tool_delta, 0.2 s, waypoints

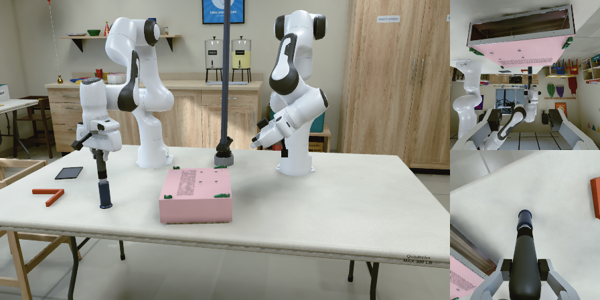R -469 415 1291, 0 100 -1, -87 1 50, 33. L 102 355 1251, -81 58 12, -15 0 -99, 60. Camera 617, 0 29 96, 100 1 0

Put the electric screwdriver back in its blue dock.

R500500500500500500467 L500500500500500500500
